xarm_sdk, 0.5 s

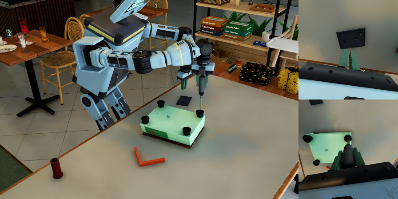R 635 -123 287, 0 0 -100, 99 17 0, 32. L 436 148 96, -8 1 -100, -29 -96 1, 9. Base. Camera 1046 -1545 1060, -39 77 -51, 90 44 -4
right.set_servo_cartesian([635.2, -123.2, 287.5, -180.0, -0.1, 99.7])
right.set_gripper_position(247)
left.set_servo_cartesian([436.3, 148.3, 96.4, 179.2, 4.2, -16.8])
left.set_gripper_position(68)
base.move(0.0, 0.0, 0.0)

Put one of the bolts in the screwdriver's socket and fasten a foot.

right.set_servo_cartesian([635.0, -123.3, 288.5, -180.0, -0.1, 99.7])
right.set_gripper_position(0)
left.set_servo_cartesian([432.2, 162.5, 61.8, 179.8, 18.3, 12.0])
left.set_gripper_position(72)
base.move(-0.2, 0.0, 0.0)
